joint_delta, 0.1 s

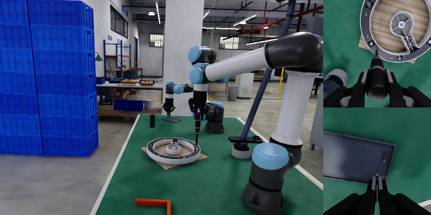R joints -57 11 127 137 89 58, 414 -718 49, 1 2 -100, 91 -42 0, 2. L joints 48 -3 110 107 90 -82, 263 -7 229, 0 -1 -100, 77 -64 0, 29. Camera 462 1150 542, 1 -97 -23, -100 -2 3

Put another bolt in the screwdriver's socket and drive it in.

R482464486404442474498 L500502506509501500471
